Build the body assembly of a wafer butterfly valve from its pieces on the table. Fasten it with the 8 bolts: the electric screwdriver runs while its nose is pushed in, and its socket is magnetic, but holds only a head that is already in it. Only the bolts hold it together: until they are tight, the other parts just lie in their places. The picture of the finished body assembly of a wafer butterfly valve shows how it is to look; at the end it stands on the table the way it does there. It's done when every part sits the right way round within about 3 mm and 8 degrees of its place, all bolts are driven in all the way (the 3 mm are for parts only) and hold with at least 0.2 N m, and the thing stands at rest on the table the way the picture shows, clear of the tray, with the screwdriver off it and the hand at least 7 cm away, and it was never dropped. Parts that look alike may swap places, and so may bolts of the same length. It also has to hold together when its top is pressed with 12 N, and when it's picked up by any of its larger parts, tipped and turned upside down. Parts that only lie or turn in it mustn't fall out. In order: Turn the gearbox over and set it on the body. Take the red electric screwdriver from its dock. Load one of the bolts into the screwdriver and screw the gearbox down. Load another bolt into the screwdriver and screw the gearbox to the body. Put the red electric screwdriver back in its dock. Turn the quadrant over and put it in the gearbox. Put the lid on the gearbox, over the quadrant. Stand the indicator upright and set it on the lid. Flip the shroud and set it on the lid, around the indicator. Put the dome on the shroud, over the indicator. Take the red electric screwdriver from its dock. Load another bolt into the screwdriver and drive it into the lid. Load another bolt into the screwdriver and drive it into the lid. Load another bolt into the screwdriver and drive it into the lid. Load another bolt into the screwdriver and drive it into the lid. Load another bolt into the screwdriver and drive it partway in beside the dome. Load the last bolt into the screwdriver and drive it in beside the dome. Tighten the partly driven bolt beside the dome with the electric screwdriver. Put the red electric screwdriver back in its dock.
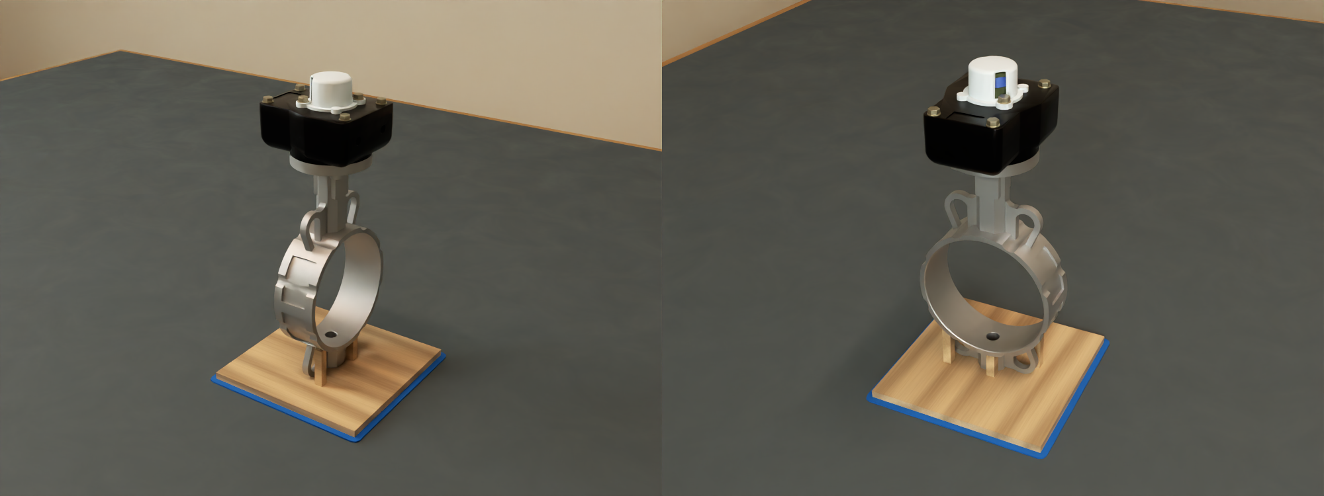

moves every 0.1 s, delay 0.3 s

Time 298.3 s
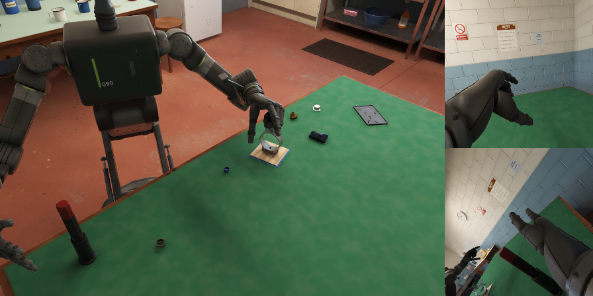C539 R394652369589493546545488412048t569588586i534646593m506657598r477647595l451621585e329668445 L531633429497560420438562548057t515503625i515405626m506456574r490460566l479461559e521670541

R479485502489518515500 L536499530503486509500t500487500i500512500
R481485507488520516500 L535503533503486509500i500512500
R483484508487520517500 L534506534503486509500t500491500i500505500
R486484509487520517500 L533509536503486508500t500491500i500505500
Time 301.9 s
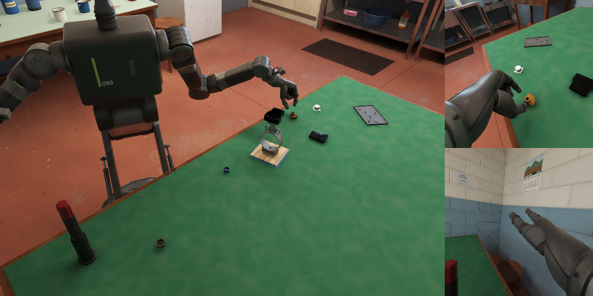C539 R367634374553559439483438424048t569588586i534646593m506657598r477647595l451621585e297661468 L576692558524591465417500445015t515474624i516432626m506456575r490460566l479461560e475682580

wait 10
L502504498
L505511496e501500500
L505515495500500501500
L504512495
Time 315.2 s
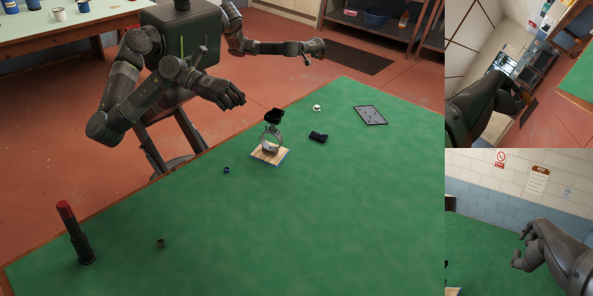C539 R513626453566575490553445435013t517526606i518565607m506544573r490540565l479539559e409653462 L625673649548571552425564482004t516467624i516441626m507455563r490457556l478458551e522669666

R520494520500491505500t500497501m500500501r500500501 L502487464518509495500
R519494520501490505500 L500487464517509495500e520492498
R519494520501490506500 L498487463517508495500
R519494521501490506500 L497487462517508494500
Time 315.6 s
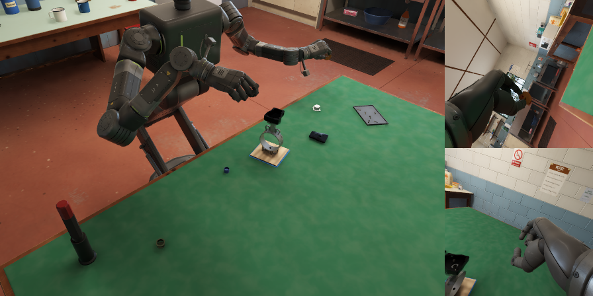C539 R521624462560580500566451443010t517529606i518565608m506544574r490540565l479539559e421650459 L628668636558552562428569510004t516467624i516441626m507455563r490457556l478458551e529667666

R520494521500490506500 L496487462517508494500
R519494520500490506500 L494487463516508494500
R519494521501490505500 L492486462516508493500e518495493
R519494521501490505500 L491487462516508493500
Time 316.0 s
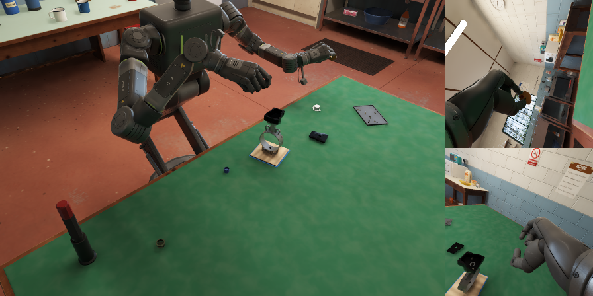C539 R530622472551585509578458454013t517527606i517567608m506544574r490540566l479539559e432645457 L629662619570529565437568538004t516467624i516441626m507455563r490457556l478458551e537665664

R520493521501491505500 L490487462516507492500
R520493522500491506500 L488488461515507492500
R519494522500491506500 L486488462515507492500
R519494521500490505500 L485488462515507492500
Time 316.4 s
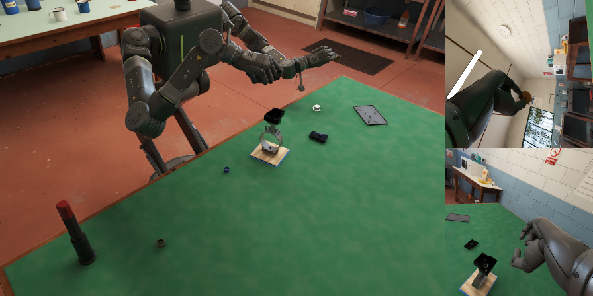C539 R537621480544589515586464464013t517527606i517567608m506544574r490540566l479539559e444641457 L627657606578510562446563557004t516467624i516441626m507455563r490457556l478458551e544663661

R519493521501490505500 L483488462514507492500e511502488
R519493521501491505500 L482488462514507491500
R519494522501491505500 L481489463514506491500
R520494523500491505500 L479489464514506491500
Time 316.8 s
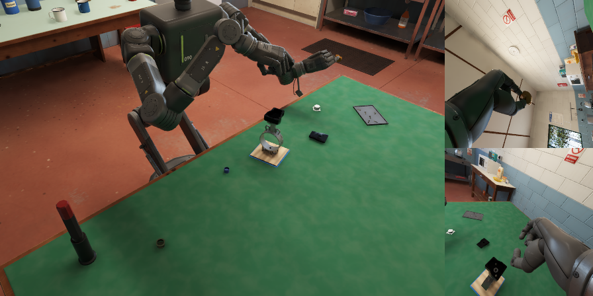C539 R546618490532592521593472477013t517527606i517567608m506544574r490540566l479539559e456635460 L622651588583486553460552576004t516467624i516441626m507455563r490457556l478458551e548665656

R520494523500492504500 L477490465513506490500
R520494523500492504500 L476490465513506490500
R520495523501492504500 L475491466513506490500
R520496524501492504500 L474491466513505489500e506503488
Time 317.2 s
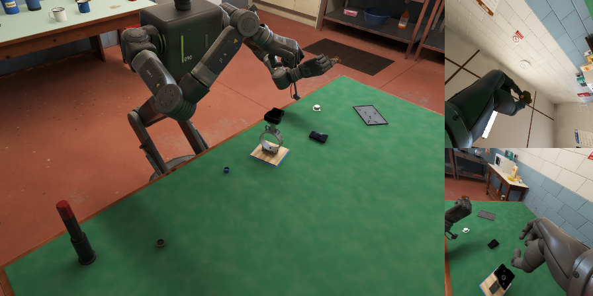C539 R554616500522594526597480490013t517527606i517567608m506544574r490540566l479539559e467629464 L615646572585467542473540588004t516467624i516441626m507455563r490457556l478458551e552667650

R520496524500493504500 L472492467513505489500
R519498523500493504500e521483517 L472492468512505489500
R518500522500494504500e516482514 L471493469511505488500
R516502521500494503500e513482512 L469493469511505487500
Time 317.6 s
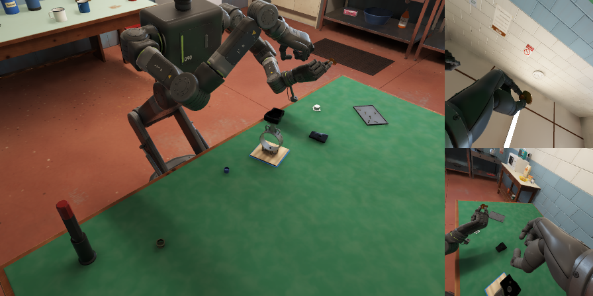C539 R563615509513595528599487501013t517527606i517567608m506544574r490540566l479539559e478623471 L605642557581448528484526595004t516466624i516441626m507455563r490457556l478458551e553670645

R514505519500495502500e509484510 L468494470512505488500
R512508516501496501500e507487507 L467494471511505488500
R508511512501498501500e502492503 L469495474510504488500
R504513508e500496499 L472497477509503489500
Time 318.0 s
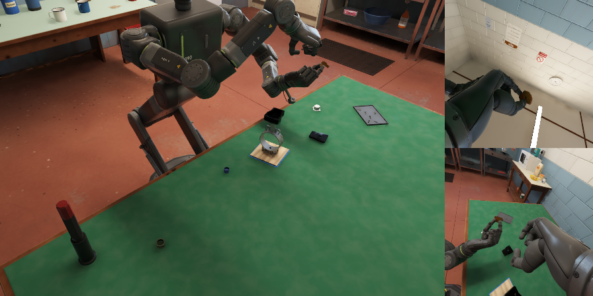C539 R570615518504596529599493510013t517527606i517567608m506544574r490540566l479539559e485616477 L593639544573433513493512599004t516466624i516441626m507455563r490457556l478458551e554673639

R502512505 L475496481508503490500
R500512503e498500497 L478498485506503492500t501486496
R499509503 L483497489504502493500
R498508502e496498497 L487498492503501495500
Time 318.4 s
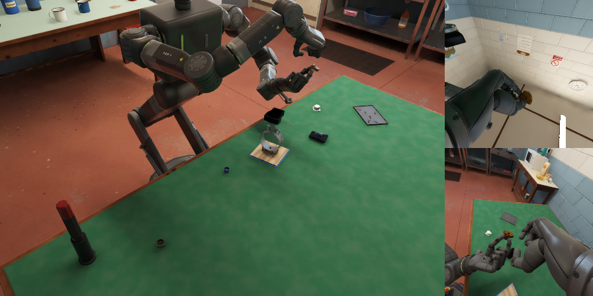C539 R574619524501596529599495514013t517527606i517567608m506544574r490540566l479539559e486612479 L582638533563422500499499600004t516466624i516441626m507455563r490457556l478458551e555674634

hold
Lt501486495
hold
R499499500
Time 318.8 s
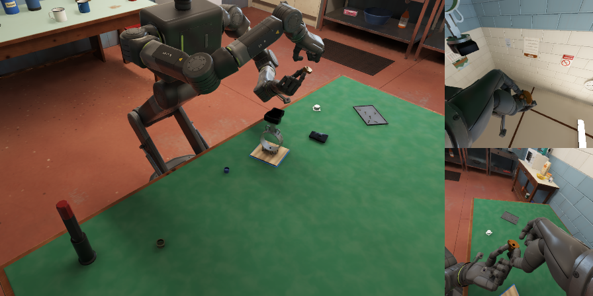C539 R575624525501596529599495514013t517527606i517567608m506544574r490540566l479539559e485612478 L574637527554416492501491600004t516467624i516441626m507455563r490457556l478458551e554675632

L498498500
hold
hold
L499499500
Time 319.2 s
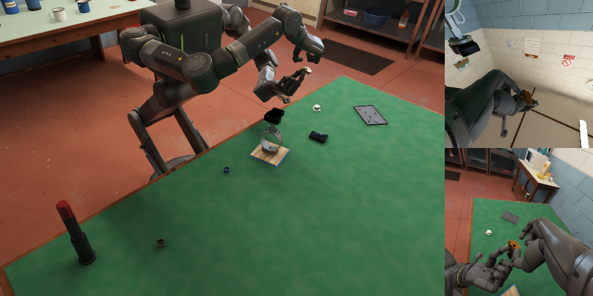C539 R575625525501596529599495514013t517527606i517567608m506544574r490540566l479539559e485612477 L573637527553416491501490600004t516466624i516441626m507455563r490457556l478458551e554675632

hold
hold
hold
hold
Lt500486496
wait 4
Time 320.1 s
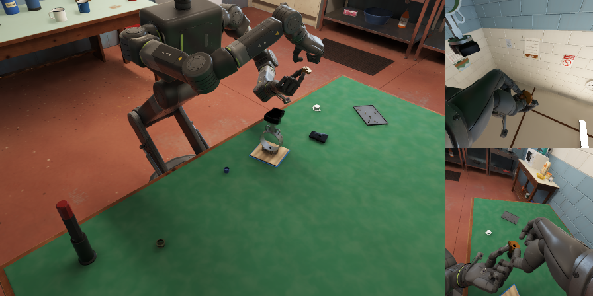C539 R575625525501596529599495514013t517527606i517567608m506544574r490540566l479539559e485612477 L573637526553416491501490600004t516466624i516441626m507455563r490457556l478458551e554675632

hold
hold
hold
hold
Lt501486495
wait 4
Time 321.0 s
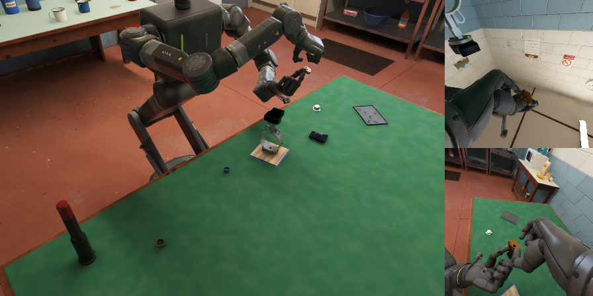C539 R575625525501596529599495514013t517527606i517567608m506544574r490540566l479539559e485612477 L573637526553416491501490600004t515466624i516441626m507455563r490457556l478458551e554675632

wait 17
R502502500499499506500e506488507
R506506501497499514500e515473519
R508509502496499520500e521465531
R507510502496499521500e524468540
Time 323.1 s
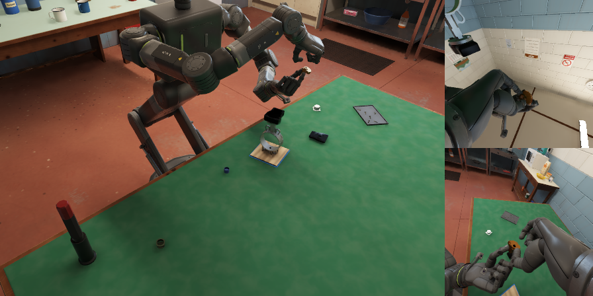C539 R575625525501596529599495514013t517527606i517567608m506544574r490540566l479539559e485612477 L573637526553416491501490600004t515466624i516441626m507455563r490457556l478458551e554675632

R503509501497500516500
R498507501e506490513
R496506499
R496503498e497496496
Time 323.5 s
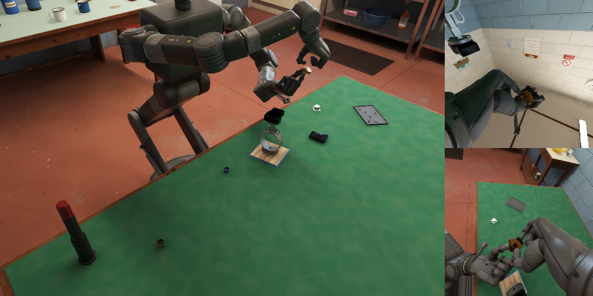C539 R577629525475594524596522515013t517527606i517567608m506544574r490540566l479539559e492601488 L573637527553416491501490600004t515466624i516441626m507455563r490457556l478458551e554675632

hold
hold
R499499501
hold
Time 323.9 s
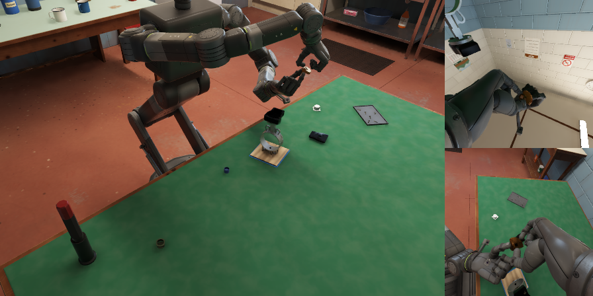C539 R576632525472593524596526514013t517527606i517567608m506544574r490540566l479539559e493598491 L573637526553416491501490600004t515466624i516441626m507455563r490457556l478458551e554675631

hold
hold
R498499500
hold
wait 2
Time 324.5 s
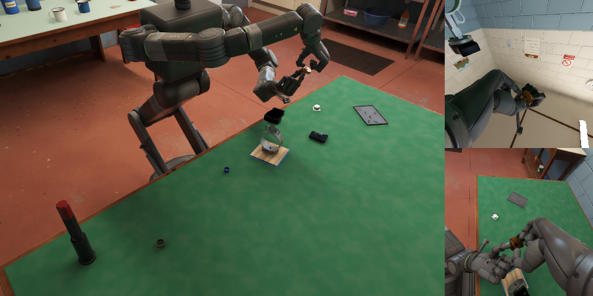C539 R577632525472593524596525514013t517527606i517567608m506544574r490540566l479539559e493598491 L573637526553416491501490600004t515466624i516441626m507455563r490457556l478458551e554675632

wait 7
Lt502487496
hold
Rt500501500i500499500
R497500501501498500500t500503499i500496499m500500499r500500499 Lt501486496
Rt500507498i501493497m500500497r500500497l500500498e499497499
R497501501501498500500t501511496i502490495l501500497 Lt500486496e502501501
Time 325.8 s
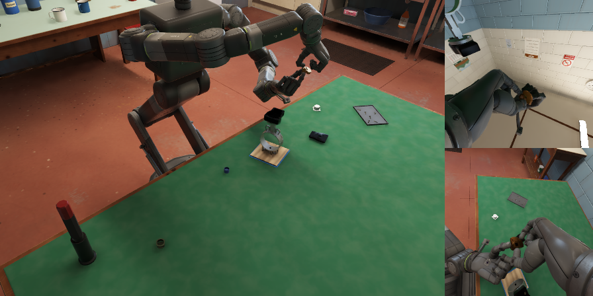C539 R577632525472593524596525514013t517527606i517567608m506544574r490540566l479539559e493598491 L573637526553416491501490600004t516467624i516441626m507455563r490457556l478458551e554675632

R497501500t500499501i500501501m500500501r500500501l500500501
R497498500
R497503499l500500502
R498501500t500496501
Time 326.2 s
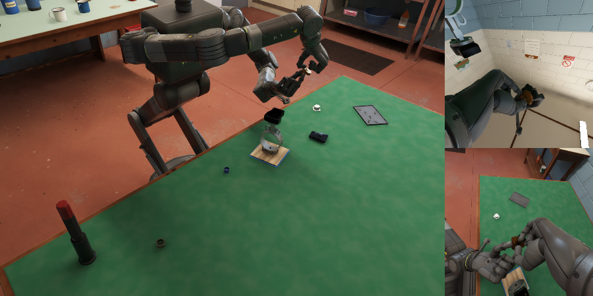C539 R576633525471593524595526517003t517534605i518560605m506543572r490540564l479539558e493597490 L573638526554416491502490599004t516467624i516441626m507455563r490457556l478458551e555677632

Rt500499500
hold
hold
hold
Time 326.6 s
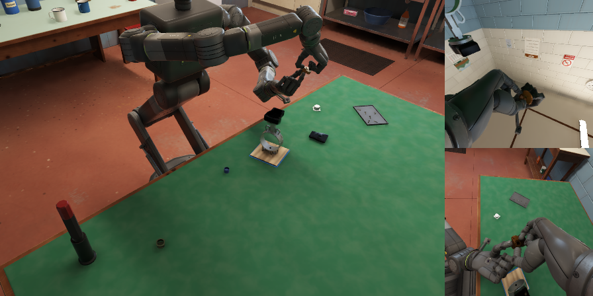C539 R576633525471593524595525517009t517529606i518564608m506543574r490540566l478539560e492597490 L573637526553416491501490600004t516467624i516441626m507455563r490457556l478458551e555676632

hold
R499499500i499501499
Rt500501500i500499499
Rt500504499i500496499m500500499r500500499l500500499
R498499500t501507498i501493498m500500497r500500497l501500497
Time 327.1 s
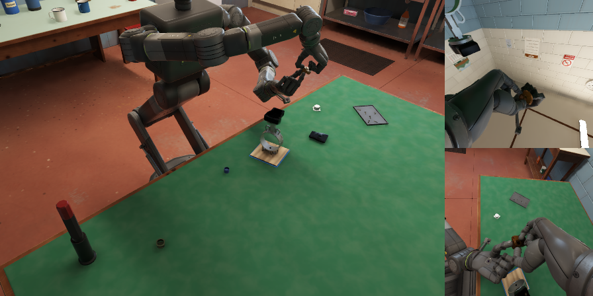C539 R576633526471593524595525517009t517529606i518564608m506543574r490540566l479539560e492597490 L573637526553416491501490600004t516467624i516441626m507455563r490457556l478458551e555676632

Rt501509496i502491496m500500497
R498500500t501508496i502492496m500500497r500500497l501501497
Ri501493497m500500497r500500497l501500497
Rt501508497i501492497m500500497l500500498
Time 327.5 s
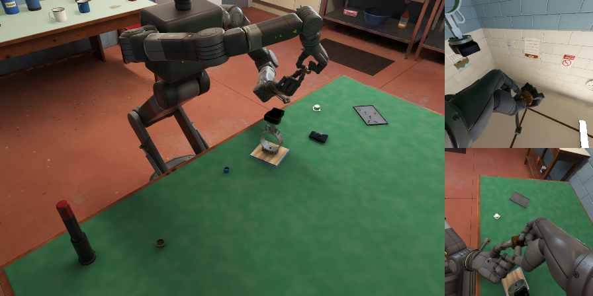C539 R576634526471593524595525517004t518533605i518561607m506543572r490540564l479539558e492597490 L573637526553416491501490600004t516467624i516441626m507455563r490457556l478458551e555676632

Rt500509496i501491496m500500497r500500497l500500498
Rt501509496i502490495m500500497r500500497l500500498
Rt501510495m500500497l500501498
Rm500500497r500501498l500501498
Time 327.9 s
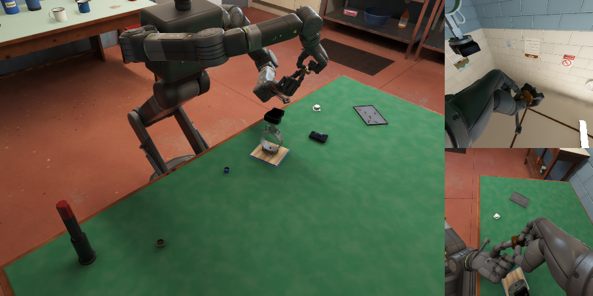C539 R576634525471593524595525517003t518534605i518561607m506543568r490540561l479539555e492597490 L573637526553416491501490600004t516467624i516441626m507455563r490457556l478458551e555676632

hold
Rt501510496m500501498l500501499
Rr499501499l500501499
Rm500501499
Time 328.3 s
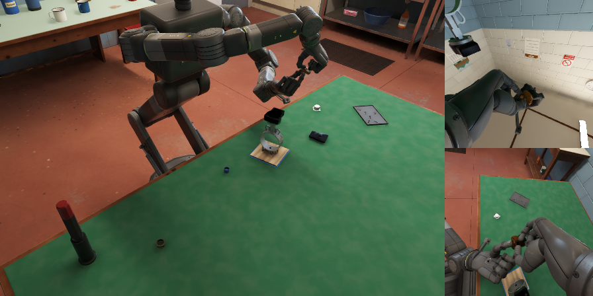C539 R576634525471593524595525517003t518534606i518561607m506543565r491540558l479540552e492597490 L573637526553416491501490600004t516467624i516441626m507455563r490457556l478458551e555676632

Rr499501499
Rr500502499
hold
hold
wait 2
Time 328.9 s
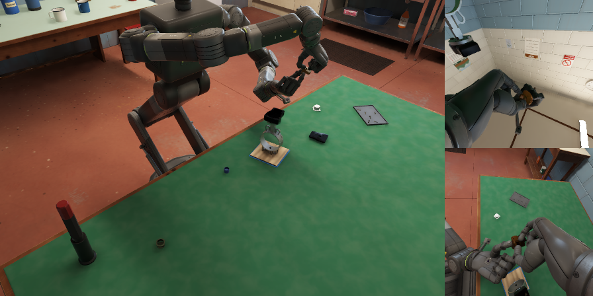C539 R576634525471593524595525517003t518534606i518561607m506545563r490543556l478541551e492597490 L573637526553416491501490600004t516467624i516441626m507455563r490457556l478458551e555676632

hold
hold
hold
hold
hold
hold
hold
hold
hold
hold
hold
hold
Rt501510495
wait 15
Lt501489497i502511496
Lt500496499i501504499
Lt500501500i500499500
Lt500501500i500499500
Lt500502500i499498500
Lt500502500i499498500
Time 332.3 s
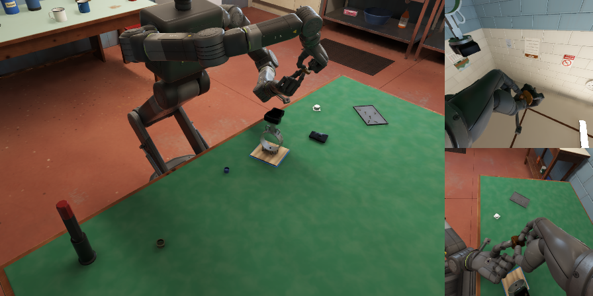C539 R576634525471593524595525517003t518534606i518561607m506545563r490543556l478541551e492597490 L573637526553416491501490600004t516467624i516441626m507455563r490457556l478458551e555676632

Lt500505500i499493500m500500502r500501501l500501501
Lt500507500i500493500m500499504r500503503
Lm500501506r500502506l500502505
Lt500501500m500501504l500501504
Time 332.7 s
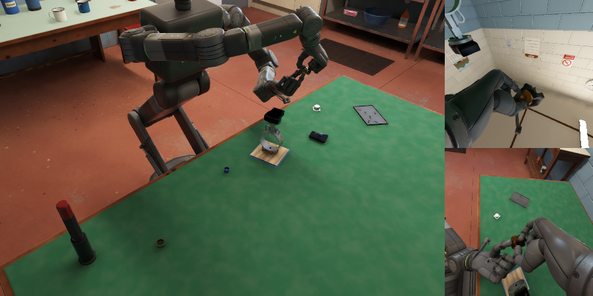C539 R576634526471593524595526517003t518534606i518561607m506545563r490543556l478541551e492597490 L573637526553416491501490600007t516469625i515439626m507455563r490457556l478458551e555676632

Lm500503505r500500503l501502504
Ri502490495 Li500501500m500501504r500500502l501501504
Lm499501504r500500502
Lr500500502
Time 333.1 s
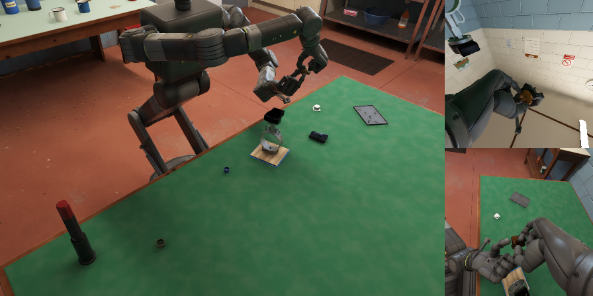C539 R576634526471593524595526517003t518534606i518561607m506545563r490543556l478541551e492597490 L573637526553416491501490600017t515476625i515432626m507455568r490460560l478460554e555676632

L497500500m500499502r500500502
L493507501r500500502l500500501
L489515502500500501500m500499501r500500502
L494520504499500505500
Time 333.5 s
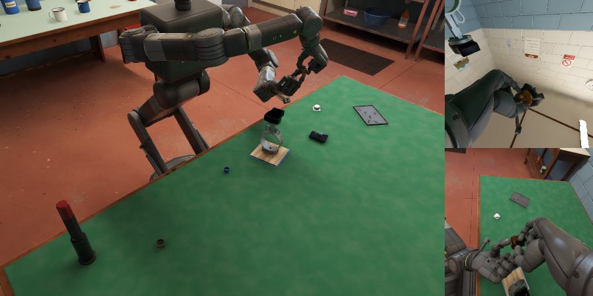C539 R576634526471593524595525517003t518534606i519560607m506545563r490543556l478541551e492597490 L573637526553416491501490600014t516474625i515432626m506457573r490460564l479461559e555676632

R498499500 L503519505496501510500
R496500497500500499500 L517512505494502516500
R493501494500499499500 L529503504492502520500
R489502490500498498500 L535497505491501521500
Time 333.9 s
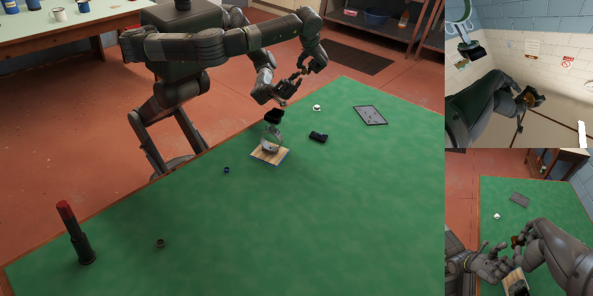C539 R576634526471593524595525517003t518534606i519560607m506545563r490543556l478541551e492597490 L571642527556417491502491600015t516474625i515432626m506456574r490460566l479461560e552677632

R486503487500497497500 L534497506490502522500
R484504484500497496500 L533498507489502523500
R483505483500496496500 L531498507488503523500
R482506482500495495500 L529499507488503523500
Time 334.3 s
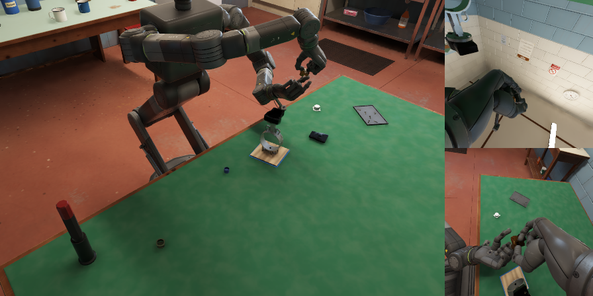C539 R574635524472593524595525518003t518534606i519560608m506545563r490543556l478541551e490598486 L580646529572430497505500600015t516474625i515432626m506456574r490460566l479461560e552678632

R482506481499494495500 L529500507487503523500e505496501
R482506482499494494500e479506479 L527500507486503523500
R482506482500494494500 L526499507484503524500
R481506482500494494500 L523500507484503524500
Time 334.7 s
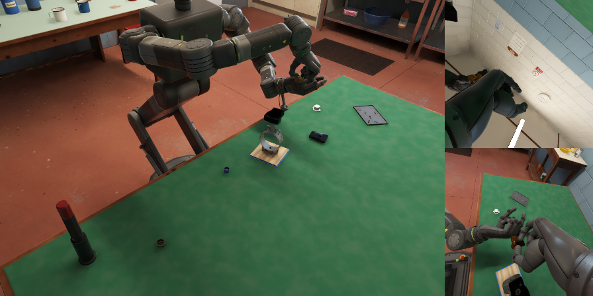C539 R568637516476595522595518523003t518534606i519560608m506545563r490543556l478541551e483601476 L596647533592460503505520598015t516474625i515432626m506456574r490460566l479461560e552677633

R481506481500494495500t502510495 L520500506483503525500
R481506481500494495500 L517499505482504524500e503497500
R481506481500494495500 L516497505481504524500
R481507482500494494500 L515496505480504524500
